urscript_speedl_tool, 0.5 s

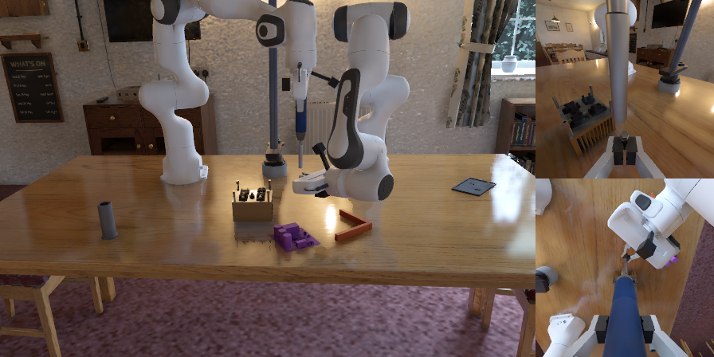R 86 238 1281, -1 100 1, -11 1 -99, 32. L 98 455 1275, -69 13 72, 72 0 69, 3. Camera 585, -1 34 94, 100 4 0

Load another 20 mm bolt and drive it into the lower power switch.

speedl(in_tool([0.011, 0.002, 0.000, 0.00, 0.00, 0.00]), a=5) # right
rq_move(255) # right
speedl(in_tool([0.000, 0.000, -0.001, 0.00, 0.00, 0.00]), a=5) # left
rq_move(255) # left
